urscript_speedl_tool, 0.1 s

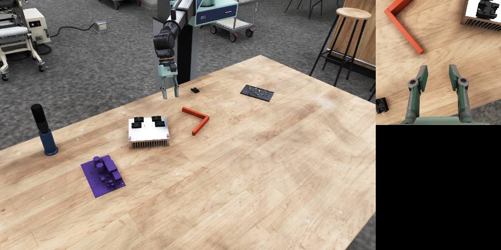R -48 658 1070, 15 91 -39, -93 -1 -37, 43. Base. Camera 723, 3 61 79, 100 -4 0

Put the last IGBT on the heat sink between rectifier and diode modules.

speedl(in_tool([-0.107, -0.199, -0.026, 0.05, -0.43, -0.28]), a=5)
rq_move(142)
set_base([0.000, 0.000, 0.00])
